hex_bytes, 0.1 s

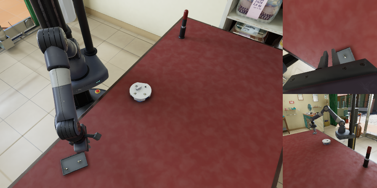R -246 887 409, 8 98 18, 23 16 -96, 14. Base. Camera 966, 0 78 62, 100 0 0

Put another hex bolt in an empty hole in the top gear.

75786B8117A879B708DEB800800800
